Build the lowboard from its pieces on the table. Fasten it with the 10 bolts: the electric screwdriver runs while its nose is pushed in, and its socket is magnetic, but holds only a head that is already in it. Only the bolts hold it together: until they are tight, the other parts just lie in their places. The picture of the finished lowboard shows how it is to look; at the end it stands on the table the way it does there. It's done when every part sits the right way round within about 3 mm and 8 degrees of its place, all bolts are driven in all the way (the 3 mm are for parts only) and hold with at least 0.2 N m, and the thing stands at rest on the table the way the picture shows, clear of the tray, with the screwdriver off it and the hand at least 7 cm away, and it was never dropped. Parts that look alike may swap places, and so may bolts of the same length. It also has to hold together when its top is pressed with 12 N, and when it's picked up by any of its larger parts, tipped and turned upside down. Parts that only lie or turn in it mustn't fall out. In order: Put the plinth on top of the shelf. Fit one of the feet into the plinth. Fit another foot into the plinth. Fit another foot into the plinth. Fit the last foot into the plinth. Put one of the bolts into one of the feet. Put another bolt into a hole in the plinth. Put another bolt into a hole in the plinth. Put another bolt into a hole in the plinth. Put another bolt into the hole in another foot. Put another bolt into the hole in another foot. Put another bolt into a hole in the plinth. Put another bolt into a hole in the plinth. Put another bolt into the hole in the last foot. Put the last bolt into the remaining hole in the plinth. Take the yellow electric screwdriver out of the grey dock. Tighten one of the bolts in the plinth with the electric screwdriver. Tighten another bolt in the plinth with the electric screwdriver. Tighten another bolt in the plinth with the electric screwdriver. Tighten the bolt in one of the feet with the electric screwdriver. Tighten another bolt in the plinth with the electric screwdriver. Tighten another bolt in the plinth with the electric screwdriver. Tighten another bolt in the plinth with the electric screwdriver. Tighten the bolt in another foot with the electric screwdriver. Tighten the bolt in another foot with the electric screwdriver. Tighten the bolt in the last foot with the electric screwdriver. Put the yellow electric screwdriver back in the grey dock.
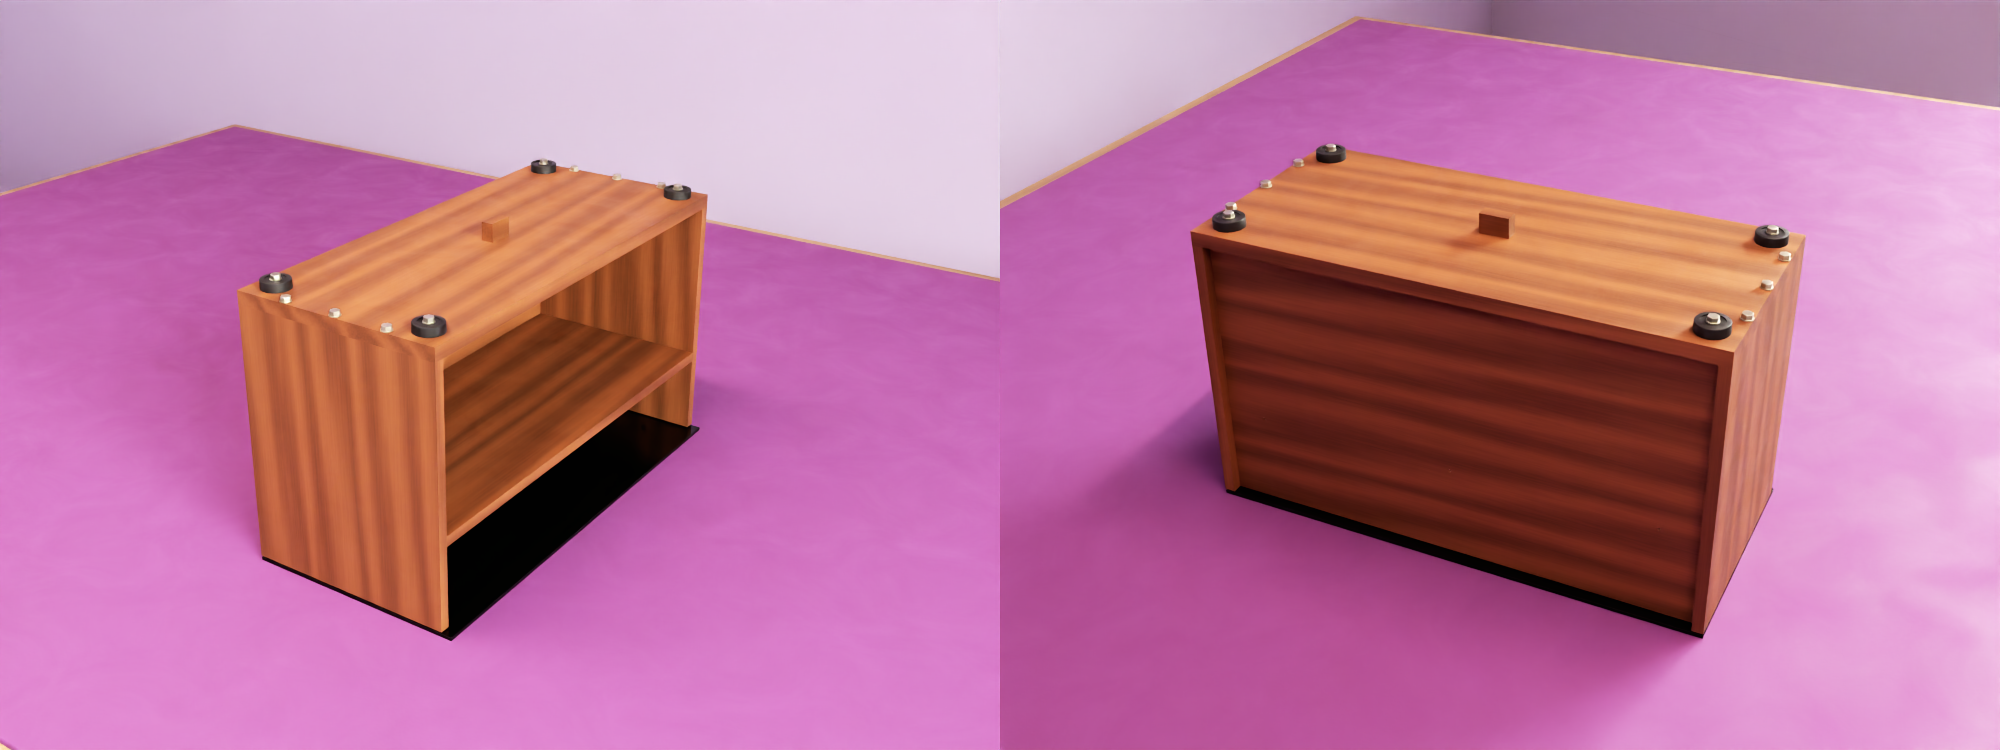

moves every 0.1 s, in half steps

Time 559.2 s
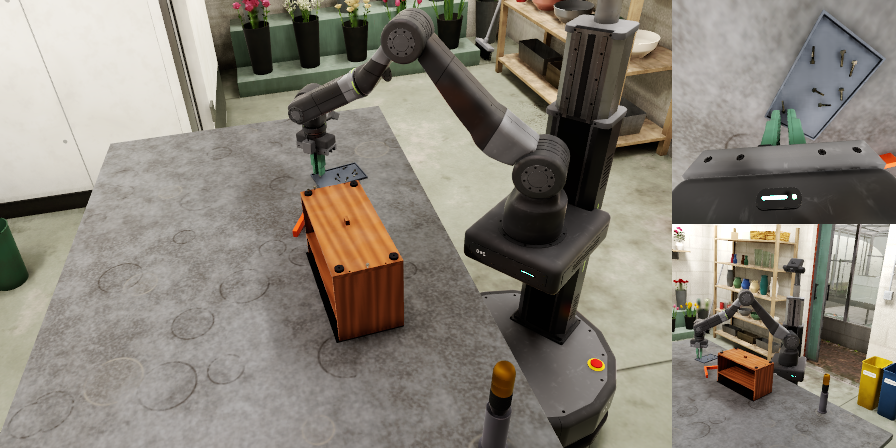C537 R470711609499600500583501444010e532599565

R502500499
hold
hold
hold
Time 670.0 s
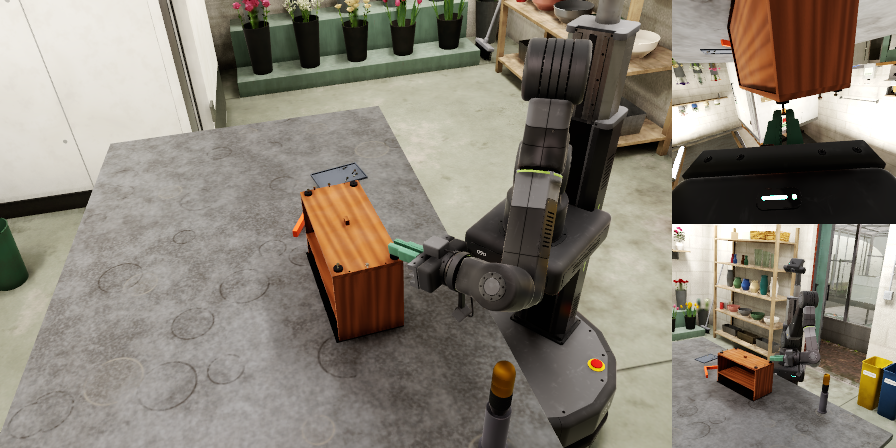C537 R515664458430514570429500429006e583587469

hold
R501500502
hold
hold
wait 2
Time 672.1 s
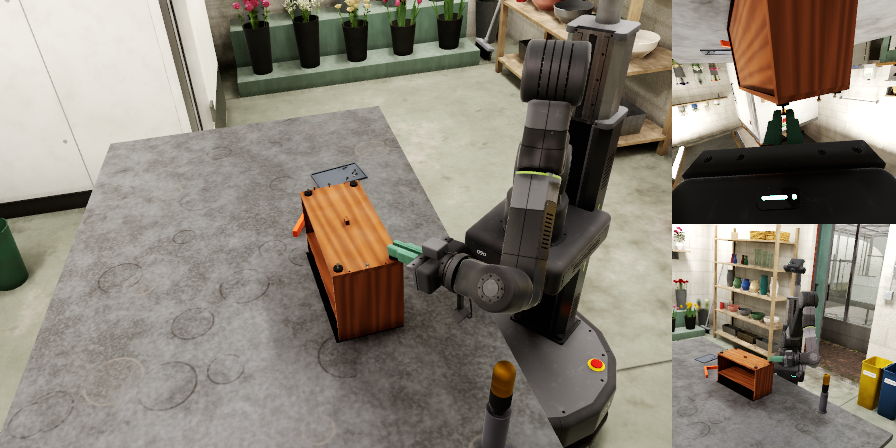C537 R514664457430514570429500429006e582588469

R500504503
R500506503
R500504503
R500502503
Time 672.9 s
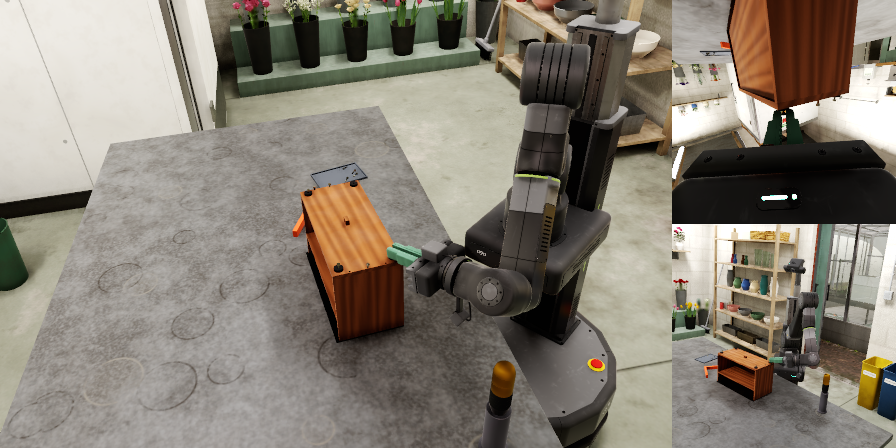C537 R514666457430514570429500429006e582589468

hold
hold
hold
hold
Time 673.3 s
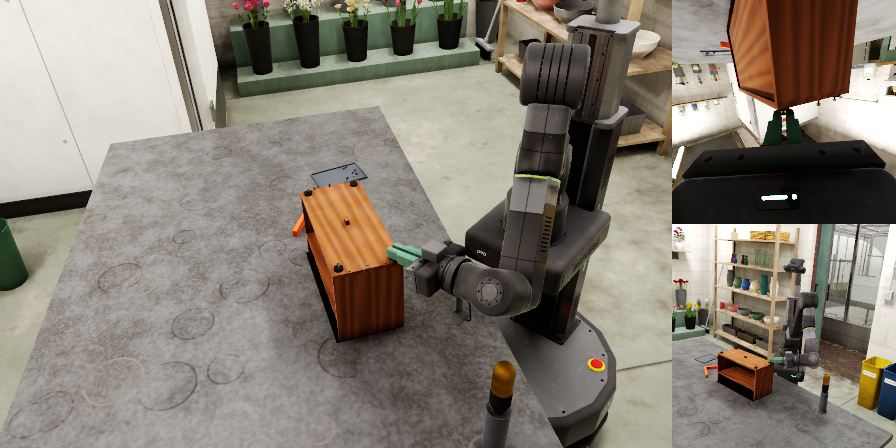C537 R514666457430513570429500429006e581589468

hold
hold
hold
hold
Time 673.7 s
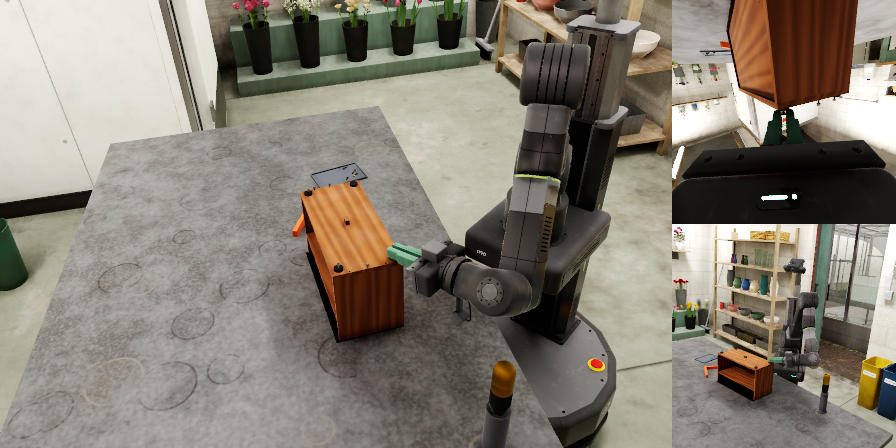C537 R514666457430513570429500429006e581589468

hold
hold
hold
hold
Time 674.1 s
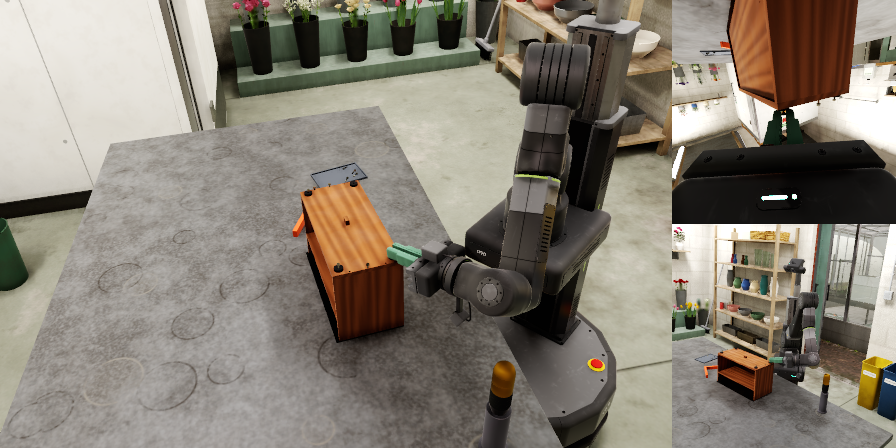C537 R514666457430513570429500429006e581589468

hold
R500502503499500498515
R500502503499500498504
hold
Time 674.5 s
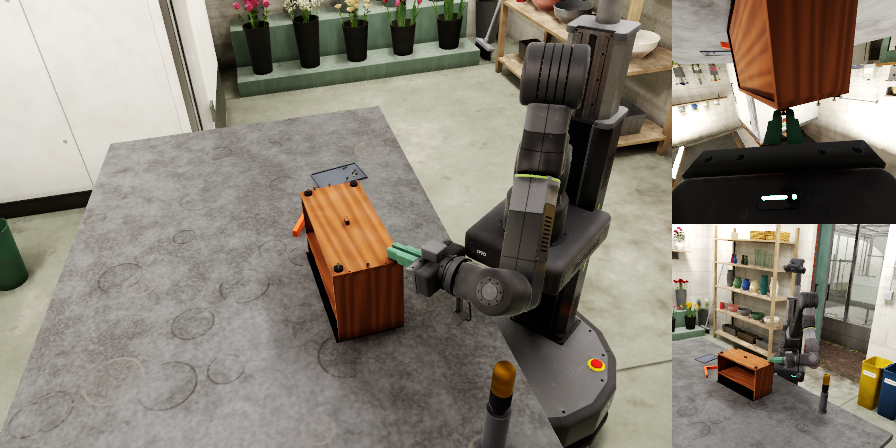C537 R514666457430514570429500429012e582589468

hold
hold
hold
hold
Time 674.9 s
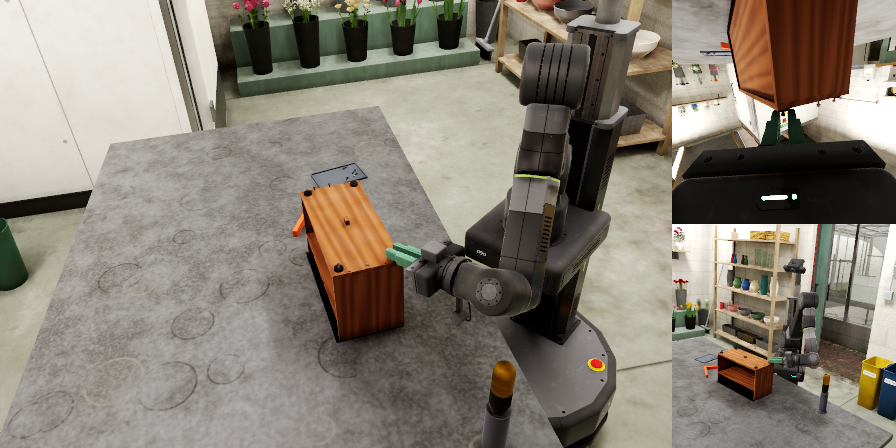C537 R514666457430514570429500429010e581589468

hold
hold
hold
hold
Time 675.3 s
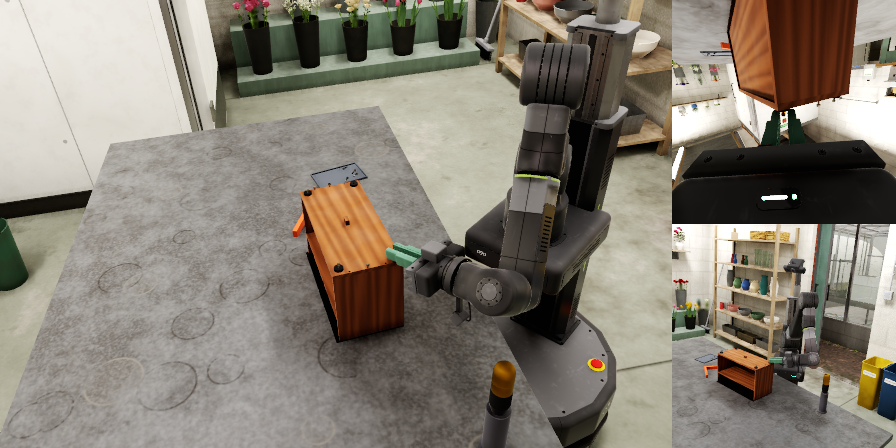C537 R514666457430514570429500429010e581589468

hold
hold
hold
hold
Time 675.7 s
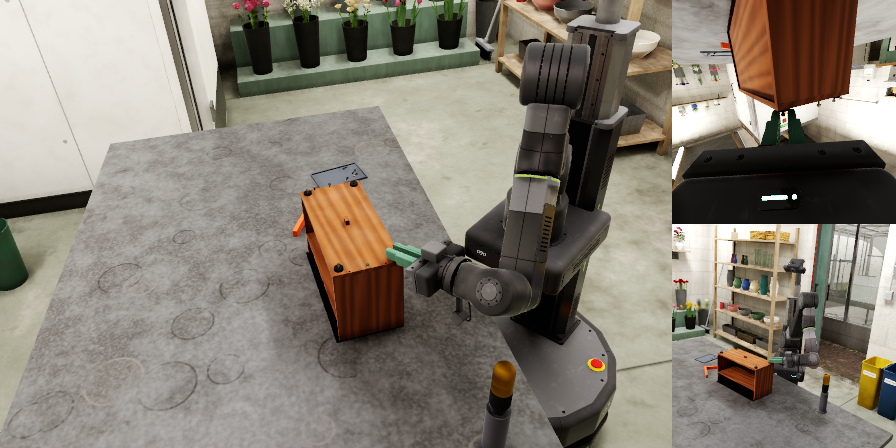C537 R514666457430514570429500429010e581589468

hold
hold
hold
hold
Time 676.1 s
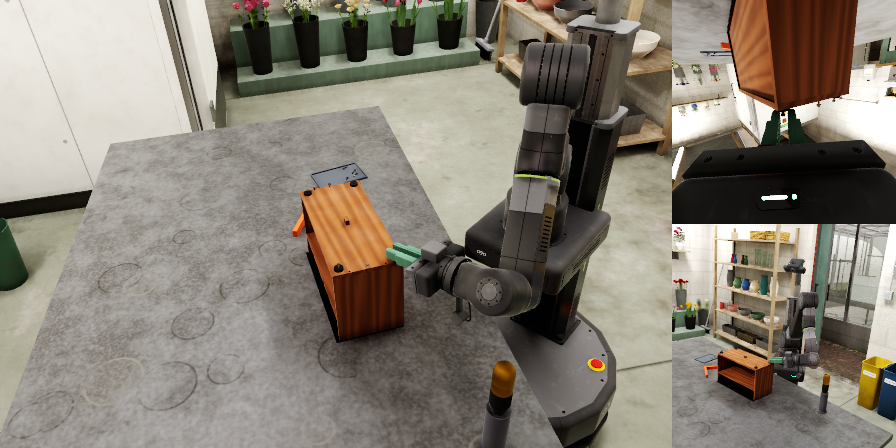C537 R514666457430514570429500429010e581589468

hold
hold
hold
hold
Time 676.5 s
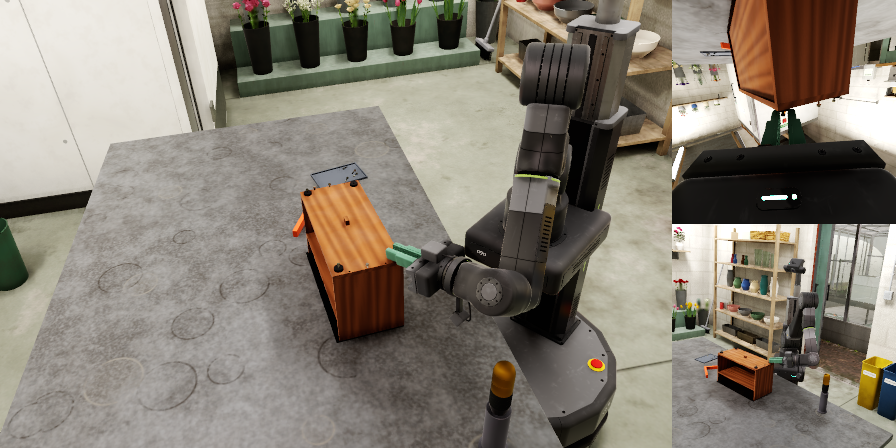C537 R514666457430514570429500429010e581589468

hold
hold
hold
hold
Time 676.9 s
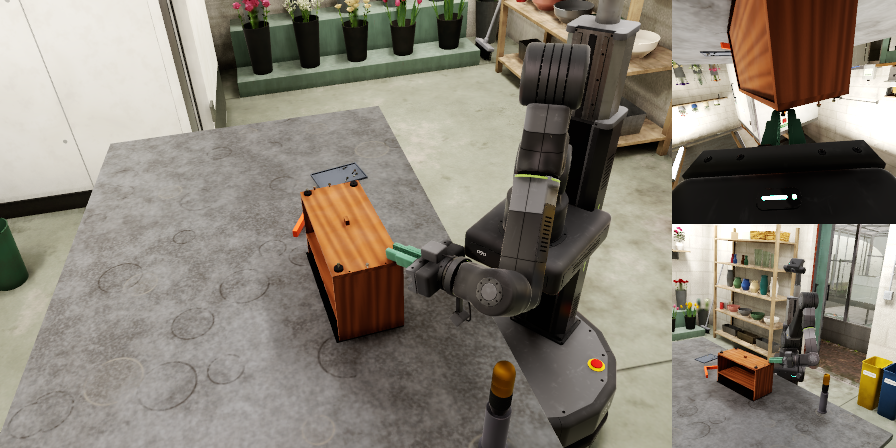C537 R514666457430514570429500429010e581589468

hold
hold
hold
hold
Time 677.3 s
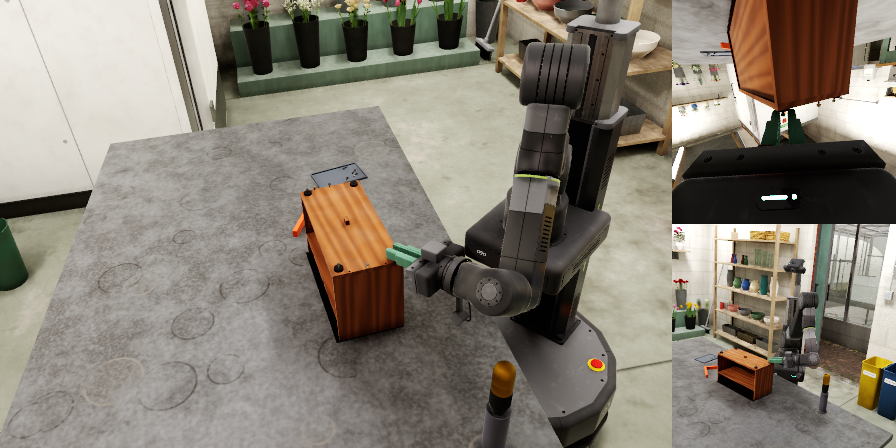C537 R514666457430514570429500429010e581589468

hold
hold
hold
hold
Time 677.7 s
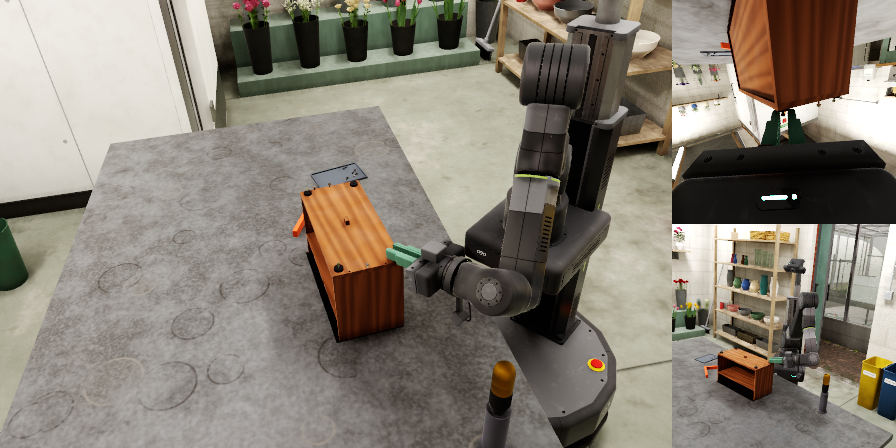C537 R514666457430514570429500429010e581589468

hold
hold
hold
hold
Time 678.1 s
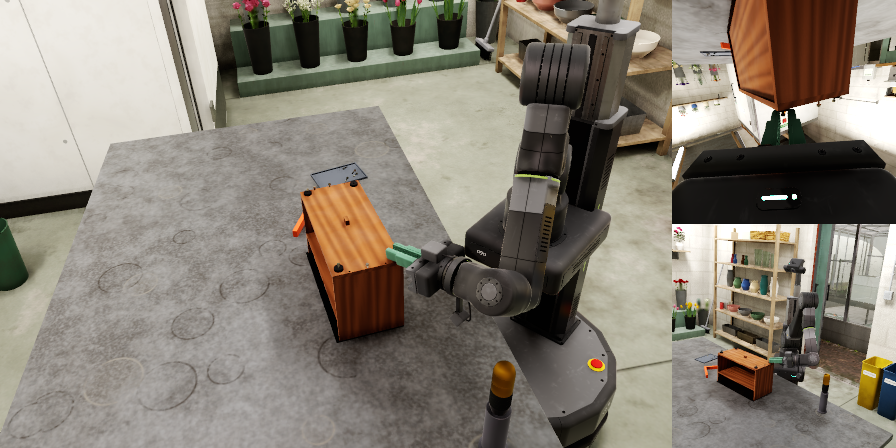C537 R514666457430514570429500429010e581589468

hold
hold
hold
hold
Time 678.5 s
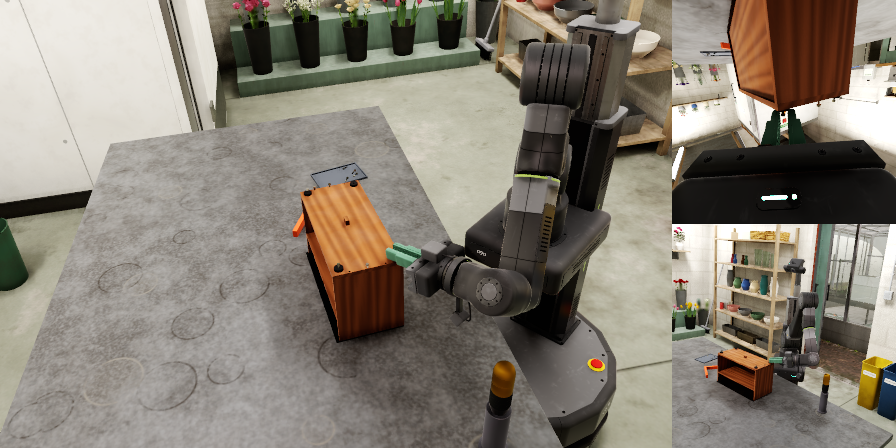C537 R514666457430514570429500429010e581589468

hold
hold
hold
hold
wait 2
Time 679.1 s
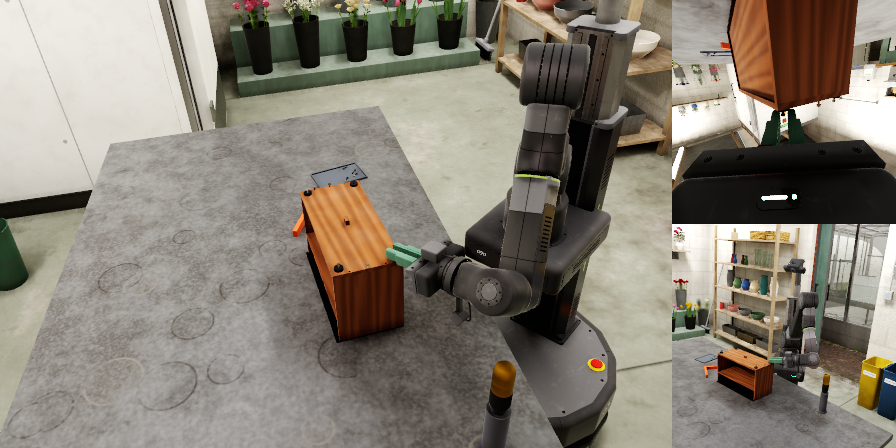C537 R514666457430514570429500429010e581589468

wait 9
R501498502
R506490501
R509478498
R507472497
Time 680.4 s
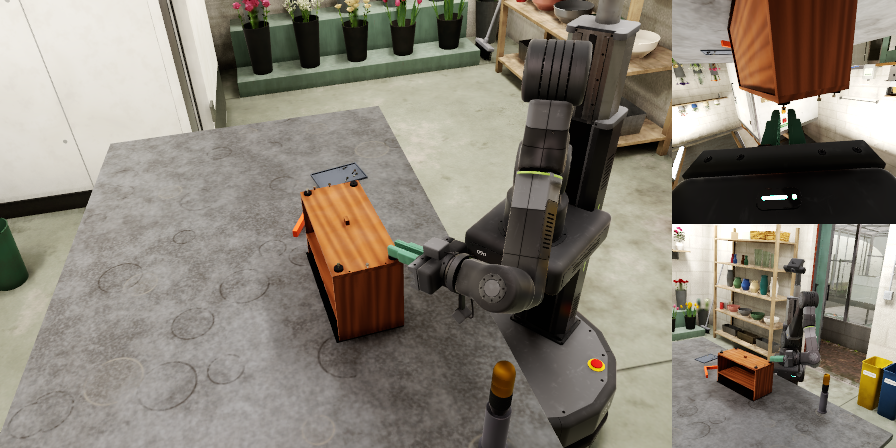C537 R515663457430514570429500429010e582587469

R506474498
R503482507499504498500
R499486521498508494500
R496488542494512487500
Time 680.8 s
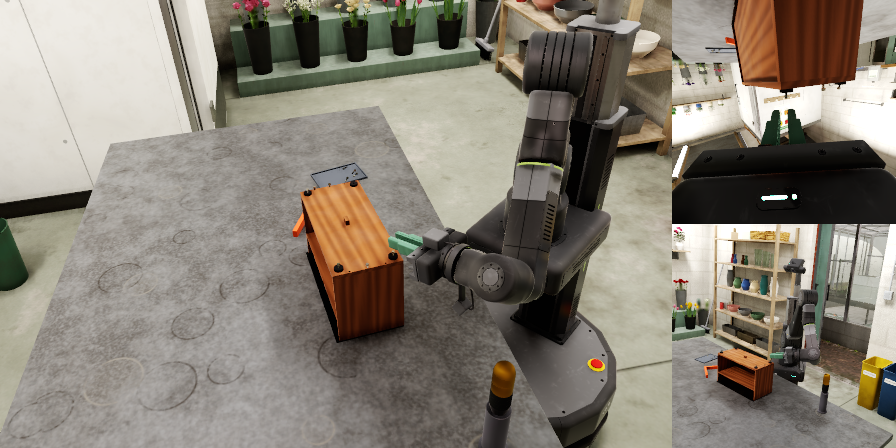C537 R515660459433517573427502432010e583585472

R495488563491518479500
R495488586486526473500
R495488602482530468500
R497490608479532465500
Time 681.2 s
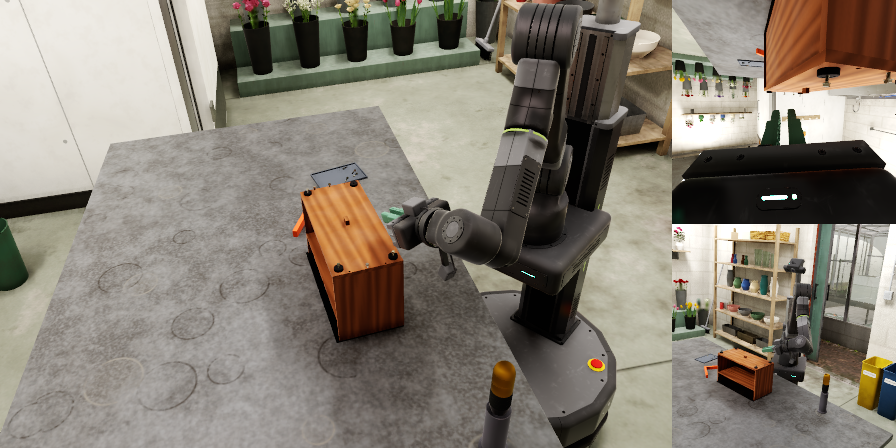C537 R514657478454537580416512446010e582578484

R499494609477532465500
R496500606474534467500
R496502606470536470500
R496508603467536472500
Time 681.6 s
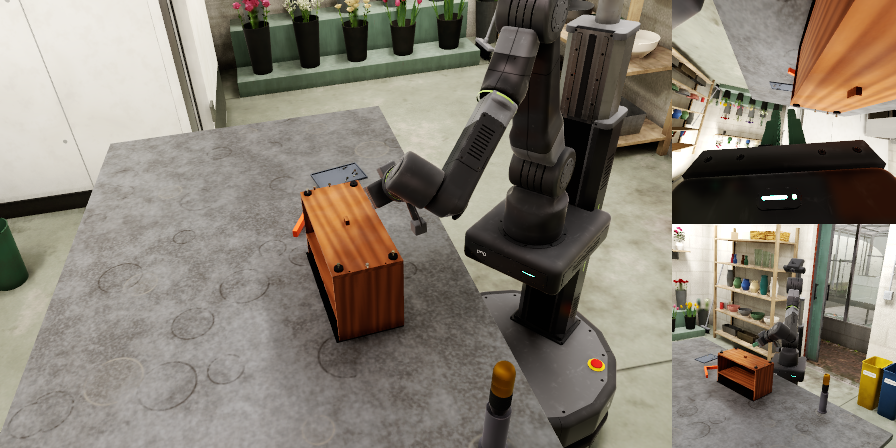C537 R513657498482558579410522463010e580571501

R501514602466536474500
R502516601465536477500
R501514600464536481500
R500514598462538485500
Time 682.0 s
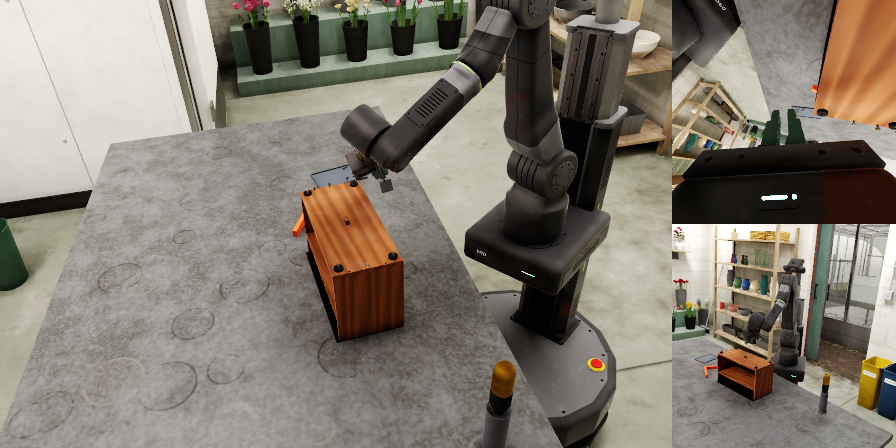C537 R513661522516580558407532482010e577569514

R499516597459538487500
R493520593460538492500
R492522592461536496500
R489524588459536500500
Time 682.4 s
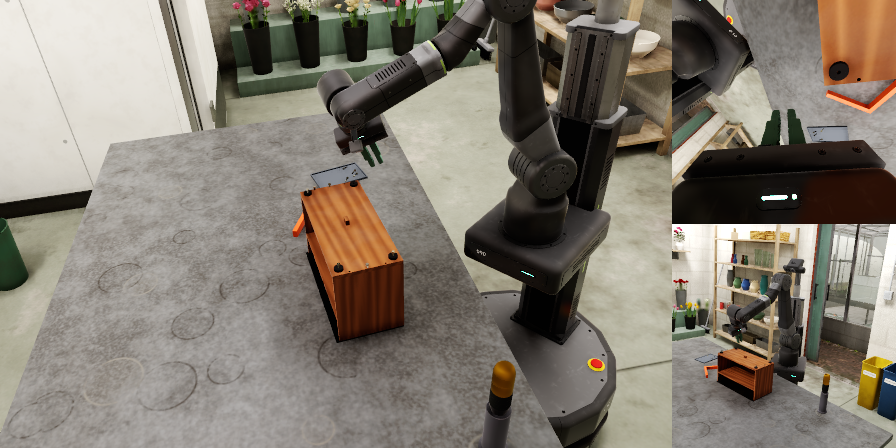C537 R511666542533591525406534498010e573569525

R490526586458534503500
R490530586461532506500
R488532587464532509500
R486534591464532513500
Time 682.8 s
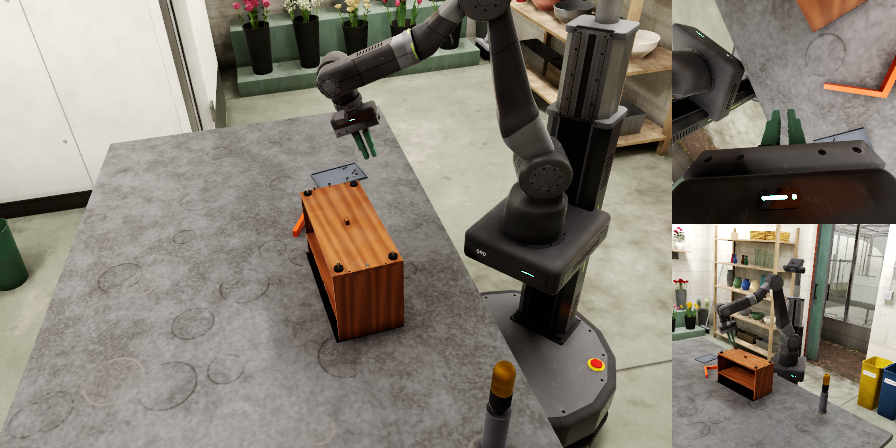C537 R508672561530595489406531511010e567571538

R483536594466530515500
R480536593467528519500
R479536589469526522500
R481540588470526524500
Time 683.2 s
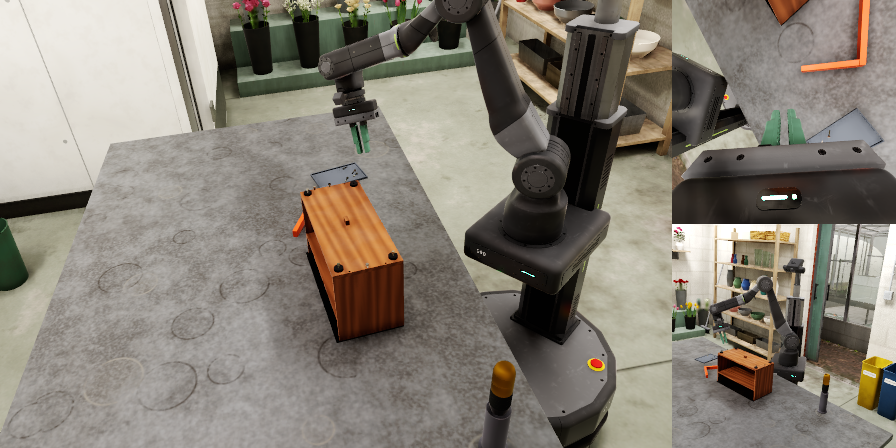C537 R504680579515592464405524523010e560576554

R480546586473526524500
R478554584475524526500
R476558581476522527500
R478564577479522528500
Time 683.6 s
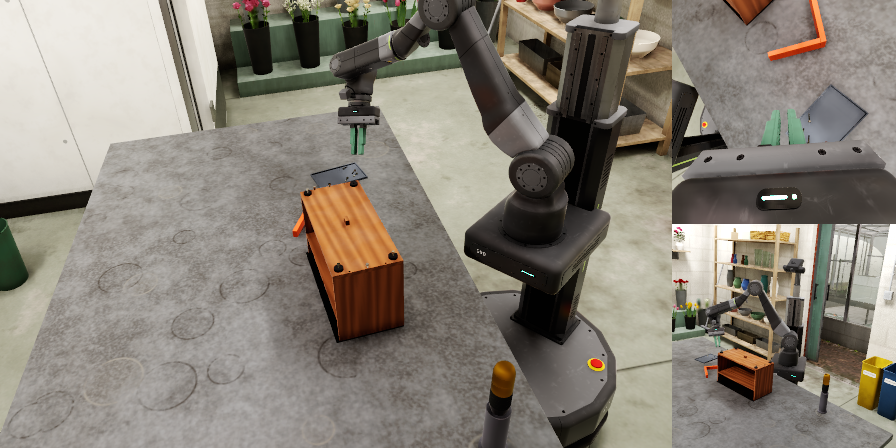C537 R499693599487582445408511537010e554585573

R483570571481522528500
R487568560483520524500
R488560546488516520500
R493546526493510513500
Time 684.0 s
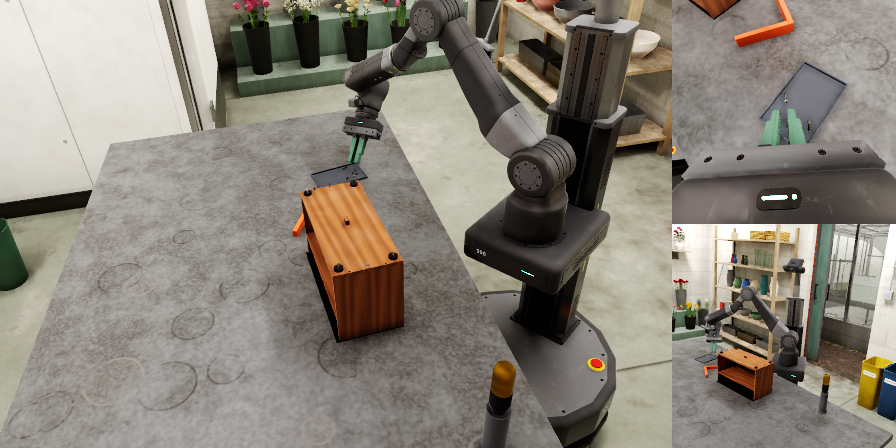C537 R496706611467572439412501548010e552597590

R498534510
R498518501
hold
hold
hold
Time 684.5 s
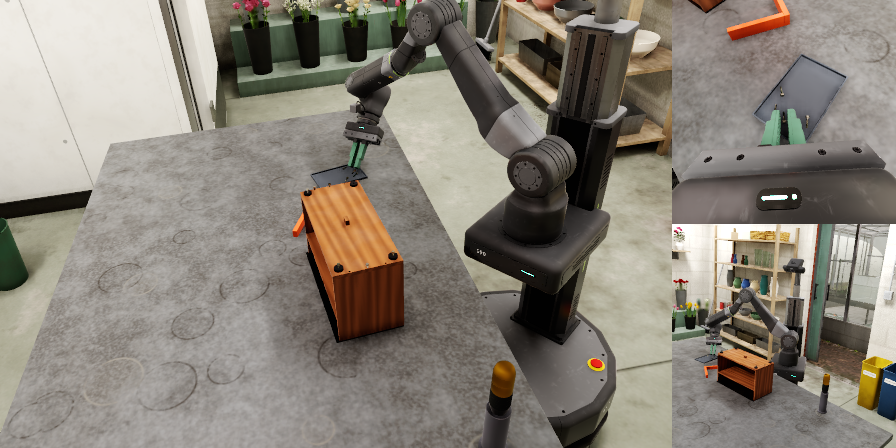C537 R495710612466571439413500549010e551600593

hold
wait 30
R502500499
R500504497
R500508497
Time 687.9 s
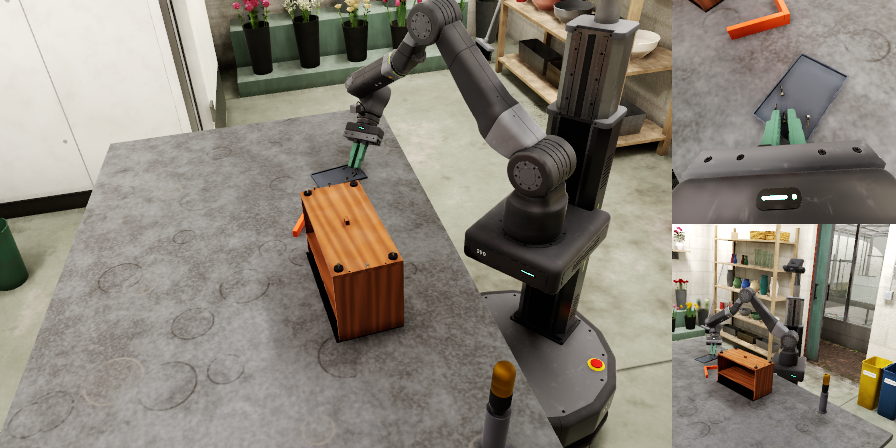C537 R496711612466571439413500549010e551600593

R500510497
R502508499
R500506500
R500506500
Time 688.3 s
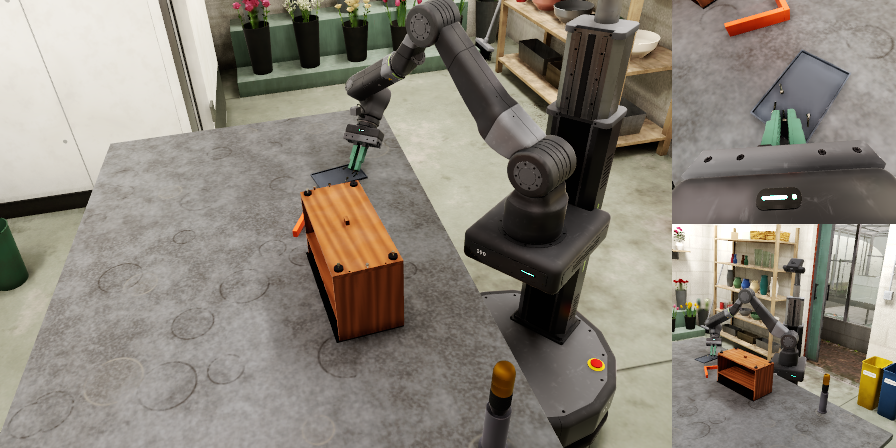C537 R495712612466571439413500549010e550601594

hold
hold
R500502497500500500490
hold
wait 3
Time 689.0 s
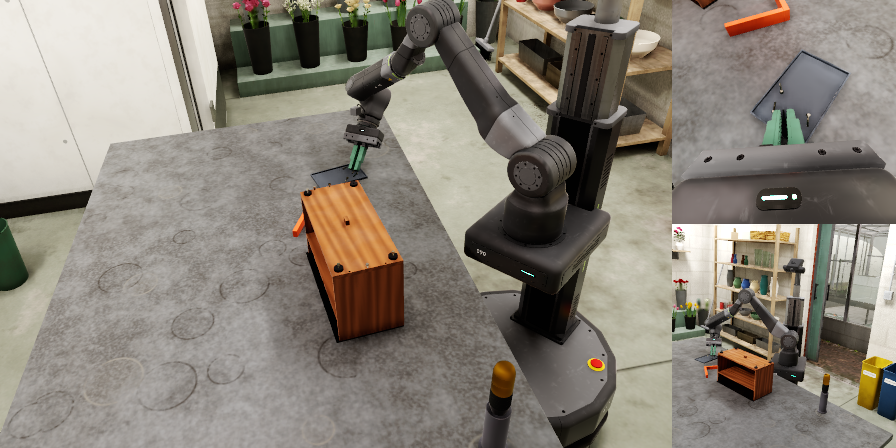C537 R496712612466571439413500549006e550602594

hold
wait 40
R500494497
R500484497
R500478497
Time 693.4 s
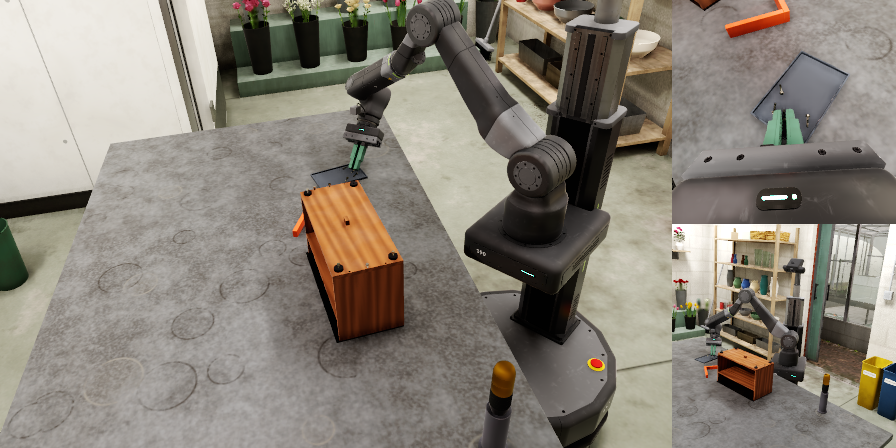C537 R495711612466571439413500549006e550601593

R500476497
R501476492502498499500
R500476484505496496500
R502464470508492494500
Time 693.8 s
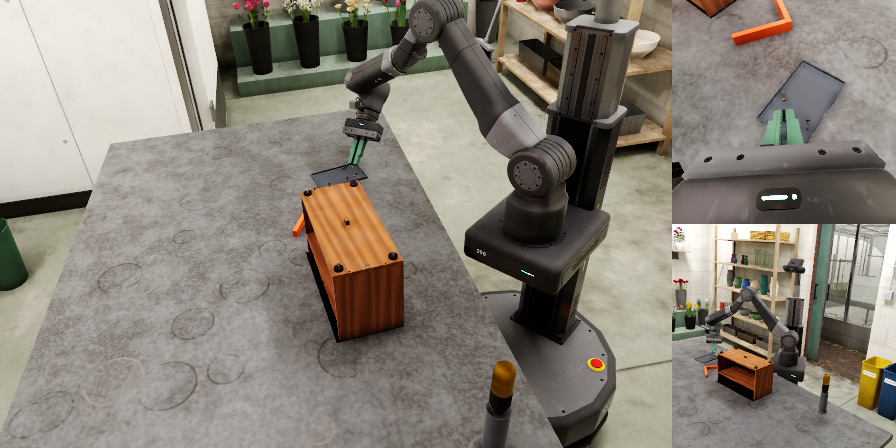C537 R495706611467572439412501548006e551597590

R502446458511490491500
R503434441514486489500
R503428431517482486500
R504424425518480488500
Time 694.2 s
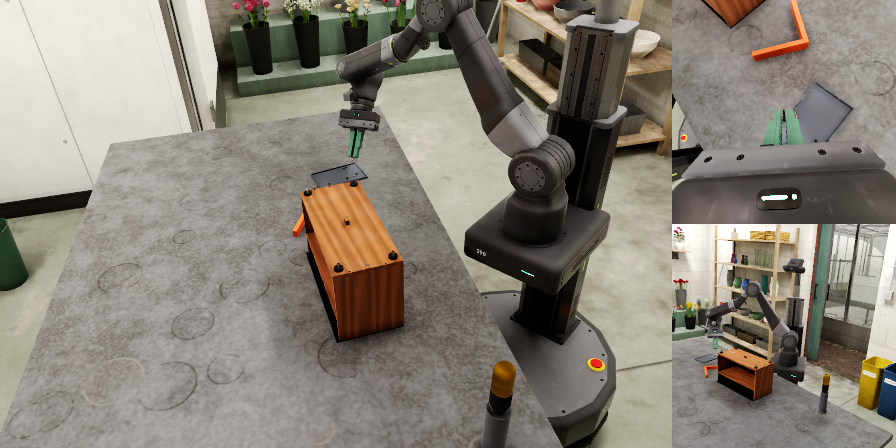C537 R496693600479580444408503539006e555586576

R507426422518480488500
R508434418518480488500
R506440415520480489500
R503448412521478491500
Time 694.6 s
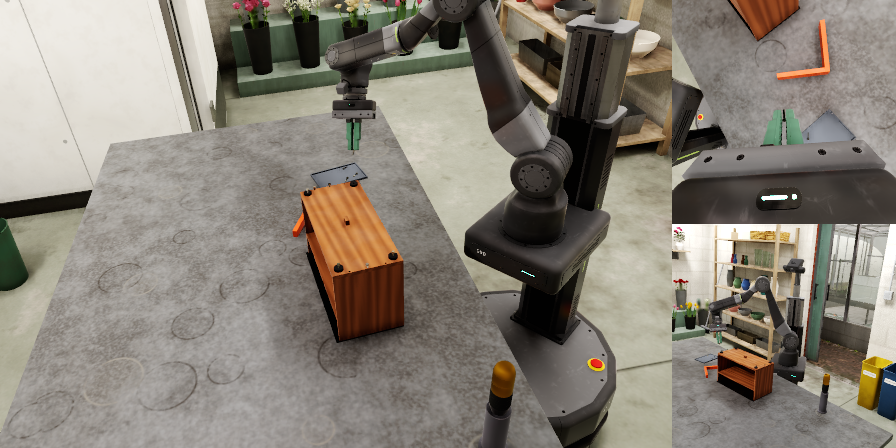C537 R497679583494589454404506526006e561576559

R505452411521478491500
R504456409522478492500
R501454409523476494500
R502458408522474495500
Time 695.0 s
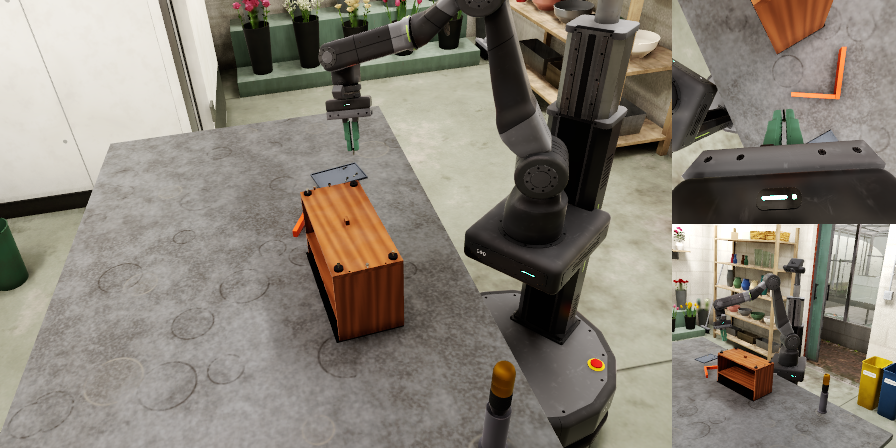C537 R497669564505595470401509511006e568570544

R502462408520474496500
R504464407522476498500
R503464405523476500500
R507466404523474502500
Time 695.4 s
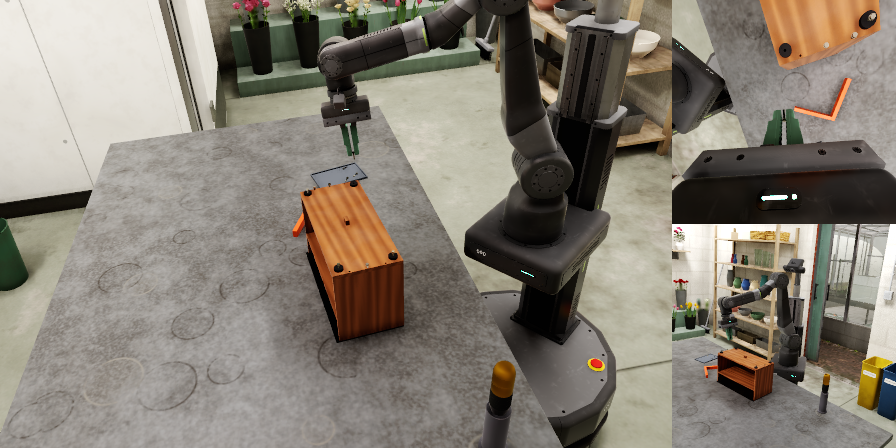C537 R498661544511599488401510494006e575568534

R510470404523474502500
R509476403521476504500
R502480401522476505500
R497482402521476506500
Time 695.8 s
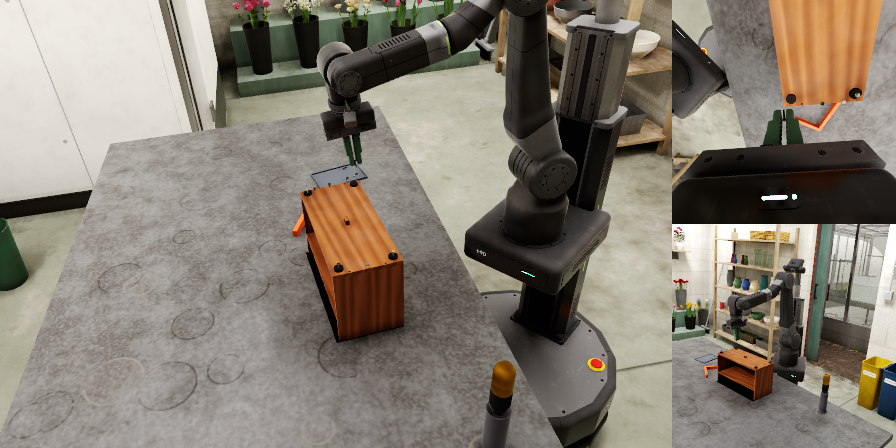C537 R499656523509599507403510477006e580566526

R496484403520478509500
R494488404520478509500
R493492403520480509500
R495494399519480510500
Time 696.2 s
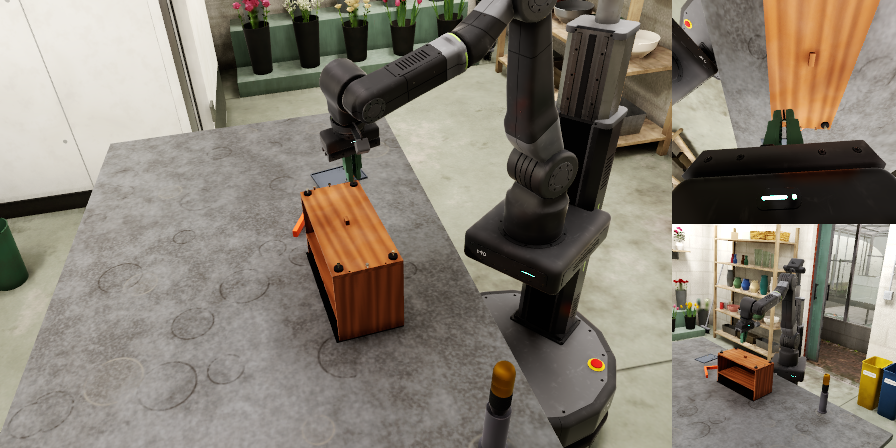C537 R497653502500597523407509463006e579568517

R500492395519482513500
R498496393520484515500
R495502393518484516500
R495512396517486515500
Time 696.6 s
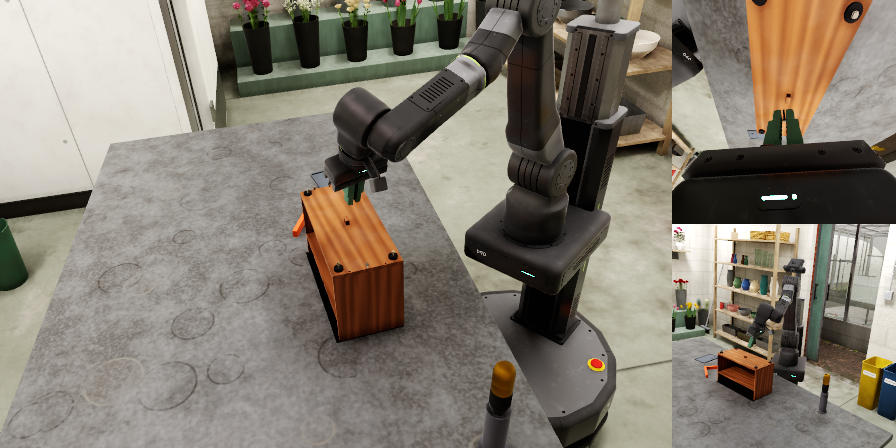C537 R496652479486592536412505453006e577571505

R495516399515486516500
R495522401517488517500
R496526406515490519500
R496532419514492517500
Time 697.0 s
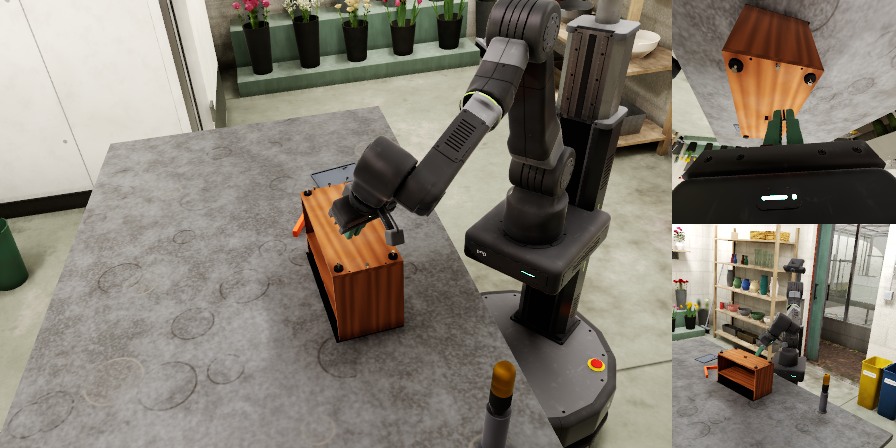C537 R495657457472585546416501446006e574578490

R497538436511492514500
R498536460506496508500
R499530483
R499516498
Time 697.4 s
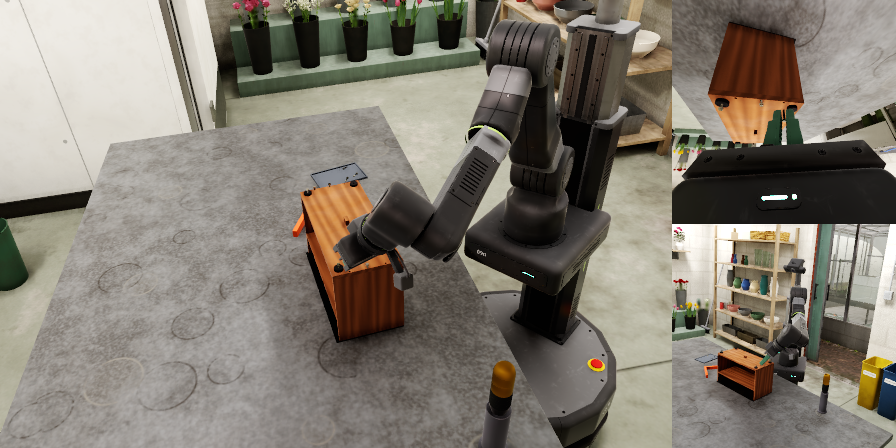C537 R494664447465580549418499443006e572583481

hold
hold
hold
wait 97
R501502502
